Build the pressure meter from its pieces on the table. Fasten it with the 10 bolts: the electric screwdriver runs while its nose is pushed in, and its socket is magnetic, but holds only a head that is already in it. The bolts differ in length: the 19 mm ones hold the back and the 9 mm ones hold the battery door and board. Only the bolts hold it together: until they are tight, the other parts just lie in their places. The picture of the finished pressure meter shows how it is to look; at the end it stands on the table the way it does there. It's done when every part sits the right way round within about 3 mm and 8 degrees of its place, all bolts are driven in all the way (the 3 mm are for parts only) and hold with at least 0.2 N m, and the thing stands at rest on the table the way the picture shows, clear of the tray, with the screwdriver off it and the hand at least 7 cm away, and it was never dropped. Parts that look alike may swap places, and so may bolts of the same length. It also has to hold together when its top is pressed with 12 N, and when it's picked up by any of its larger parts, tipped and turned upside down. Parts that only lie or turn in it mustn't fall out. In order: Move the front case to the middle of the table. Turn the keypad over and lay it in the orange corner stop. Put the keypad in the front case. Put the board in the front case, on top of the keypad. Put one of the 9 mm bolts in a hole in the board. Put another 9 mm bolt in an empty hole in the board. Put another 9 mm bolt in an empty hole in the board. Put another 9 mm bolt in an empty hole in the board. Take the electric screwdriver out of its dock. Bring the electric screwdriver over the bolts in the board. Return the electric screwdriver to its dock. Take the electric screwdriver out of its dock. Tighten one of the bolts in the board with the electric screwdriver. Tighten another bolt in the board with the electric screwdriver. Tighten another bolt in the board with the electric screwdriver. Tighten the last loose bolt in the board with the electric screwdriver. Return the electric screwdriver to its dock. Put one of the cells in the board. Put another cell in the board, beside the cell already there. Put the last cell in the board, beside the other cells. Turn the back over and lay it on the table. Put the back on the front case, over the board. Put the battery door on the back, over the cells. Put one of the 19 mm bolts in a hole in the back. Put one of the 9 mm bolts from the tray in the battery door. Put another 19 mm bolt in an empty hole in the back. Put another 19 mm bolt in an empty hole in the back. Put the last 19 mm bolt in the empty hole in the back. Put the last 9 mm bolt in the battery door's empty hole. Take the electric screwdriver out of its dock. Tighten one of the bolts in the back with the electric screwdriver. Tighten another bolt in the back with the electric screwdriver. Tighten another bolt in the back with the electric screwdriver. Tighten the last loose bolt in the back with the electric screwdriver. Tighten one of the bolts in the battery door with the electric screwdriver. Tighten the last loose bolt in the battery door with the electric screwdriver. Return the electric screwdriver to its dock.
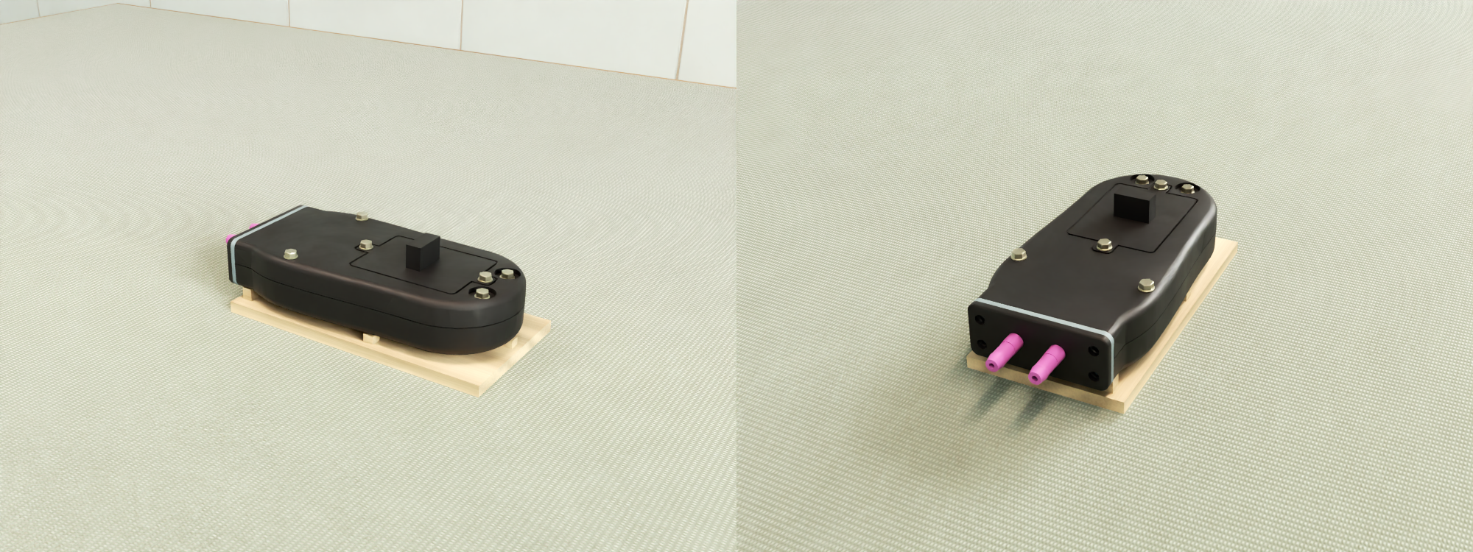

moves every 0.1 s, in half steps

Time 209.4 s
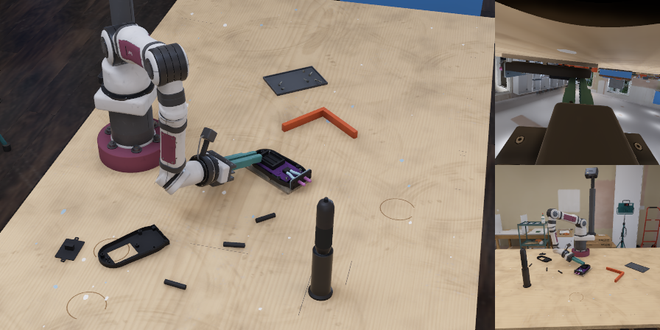C538 R503785626570528566431501572006

R500502500499500503514
R500502500499500503507
hold
R497500499500500500500
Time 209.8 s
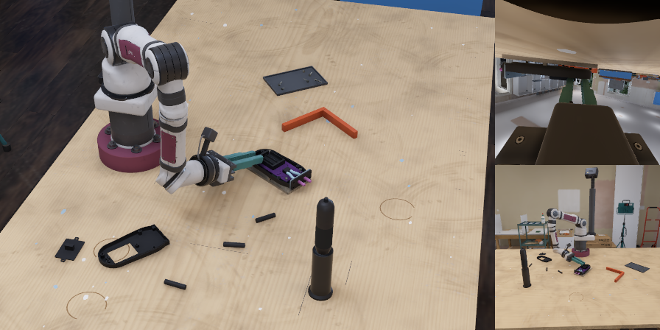C538 R503785626569529566431501572013

R497498497
R494490495
R491480492
R493482492
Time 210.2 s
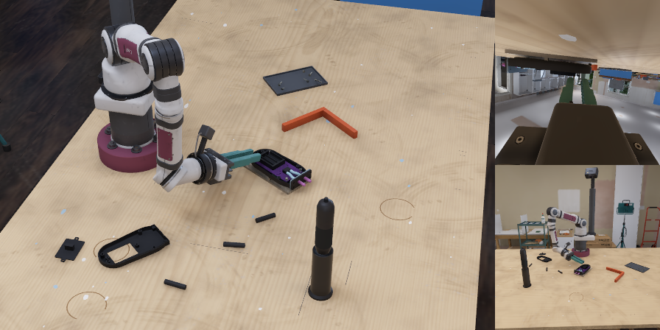C538 R501783625570529566431501572013

R497492497
hold
hold
hold
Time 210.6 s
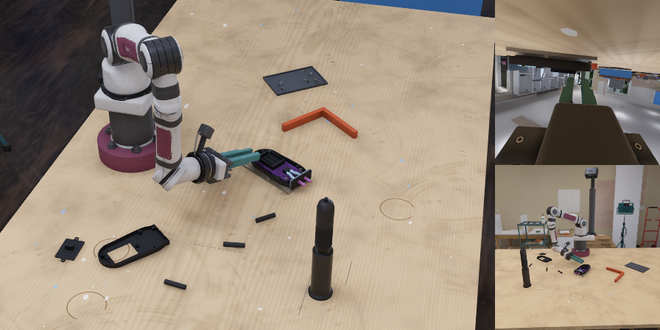C538 R501782625569529566431501572013

hold
hold
hold
hold
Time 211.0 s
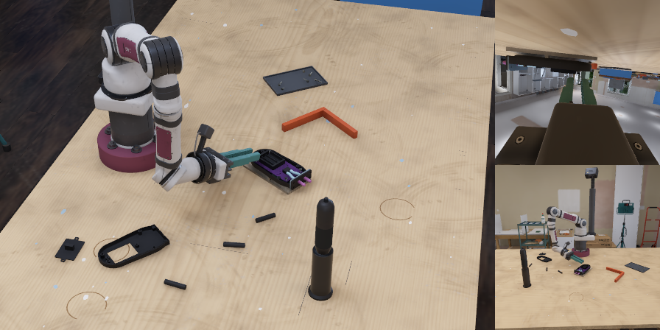C538 R501782625569528566431501572013

hold
hold
hold
hold
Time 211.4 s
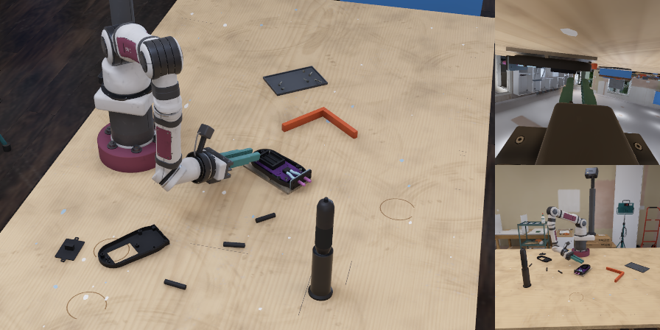C538 R501782625569528566431501572013

hold
hold
hold
hold
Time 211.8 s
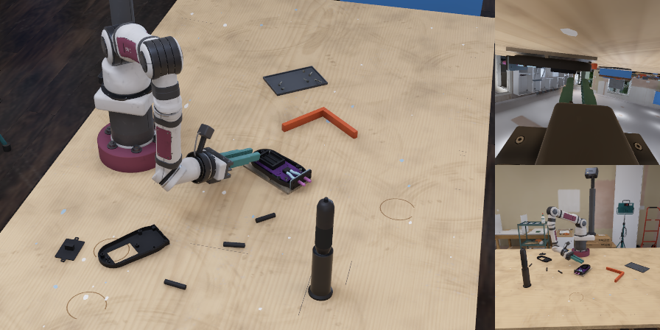C538 R501782625569528566431501572013

hold
hold
hold
hold
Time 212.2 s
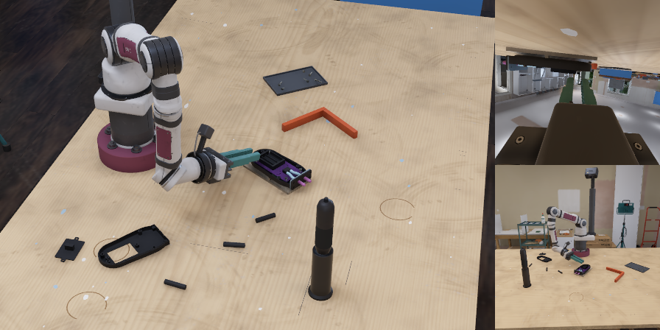C538 R501782625569528566431501572013

hold
hold
hold
hold
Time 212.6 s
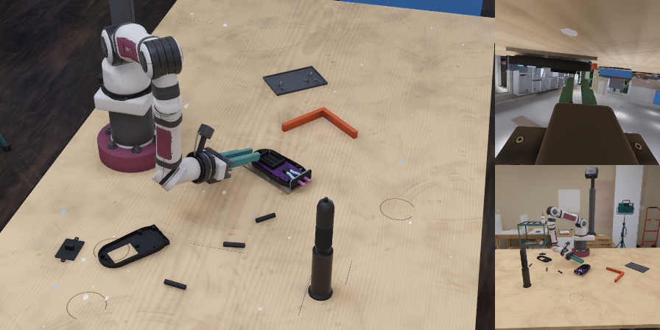C538 R501782625569528566431501572013

hold
hold
hold
hold
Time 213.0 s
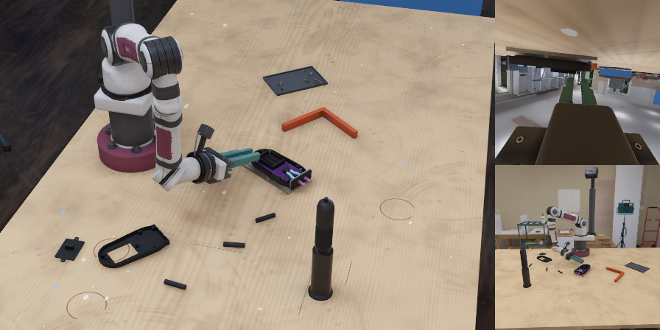C538 R501782625569528566431501572013

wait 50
R501494497498500501535
R503476489494496500500
R507458477487492500500
R524444463479486500500
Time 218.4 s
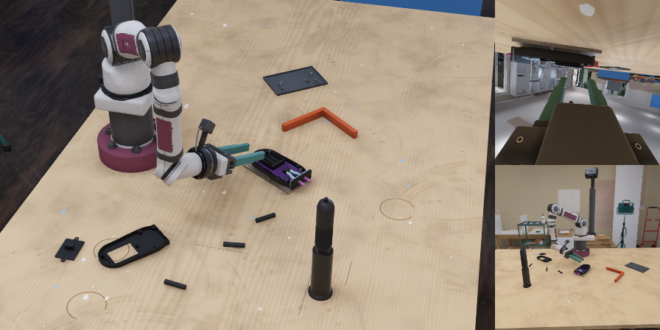C538 R502778622568532566429504570044

R540436452471480501500
R545432444463476501500
R546432440458474500500
R546436433456472499500
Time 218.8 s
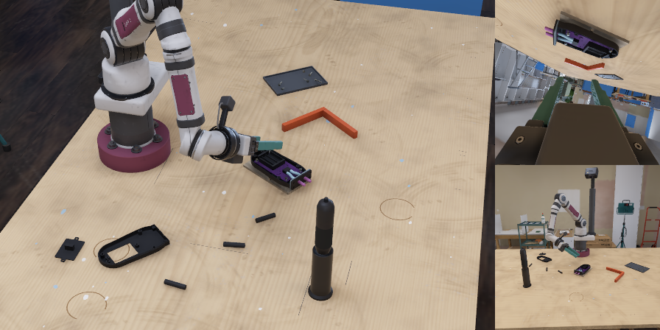C538 R510764611556550566418519554048

R543440430453470498500
R537444430451468498500
R531450430450468501500
R529452426450470501500
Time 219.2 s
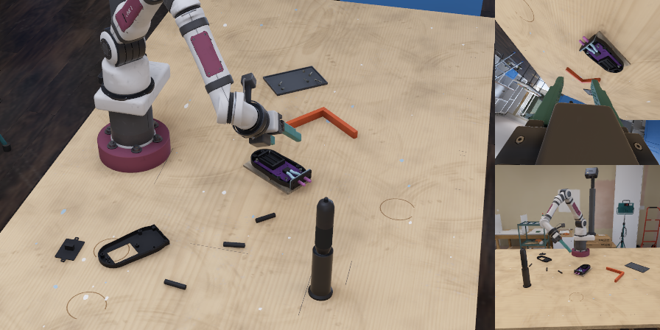C538 R518752597541572556409533524048

R533454423449470499500
R533458418449470499500
R532462415450468501500
R529466411448468501500
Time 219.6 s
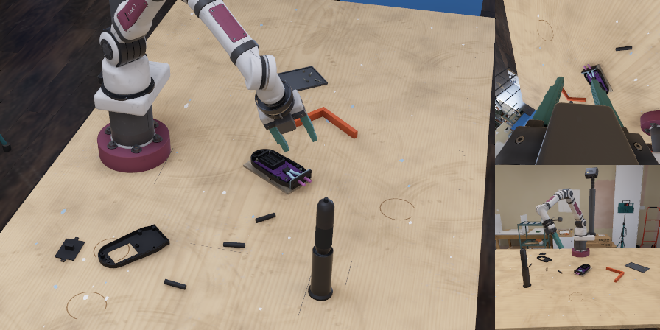C538 R524743580530589535407535490048

R527468410448470501500
R522468403448470500500
R518468396449468499500
R517470392450470501500
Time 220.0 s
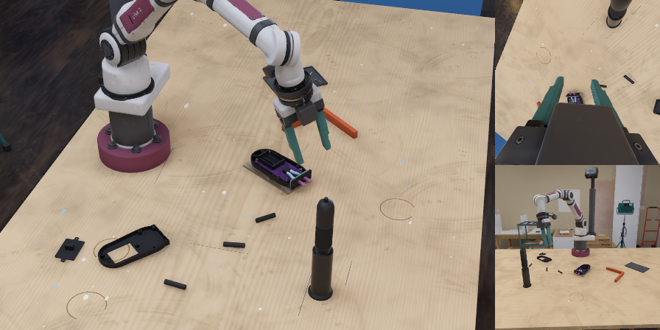C538 R529736560524597508413525458048

R516474390452472500500
R514476391456474501500
R510480396460476500500
R507488408466482500500
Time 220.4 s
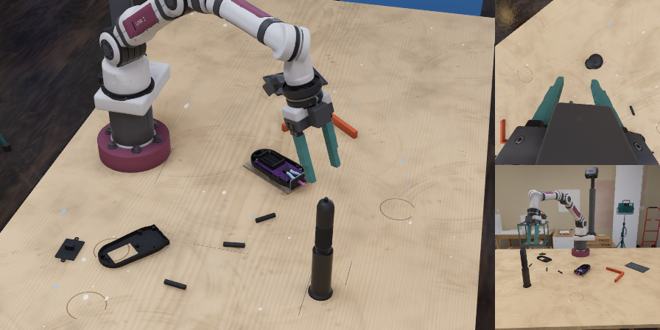C538 R532731538525595483423509437048

R504500424475486499500
R503516449483490499500
R504526472487494500500
R503520489
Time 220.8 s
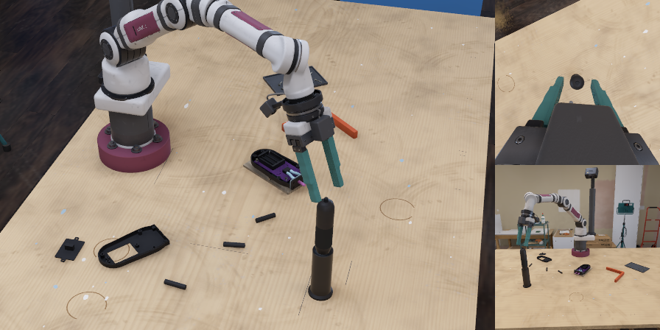C538 R532733527526593473428500430048

R501506496
hold
hold
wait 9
R502514499503500501500
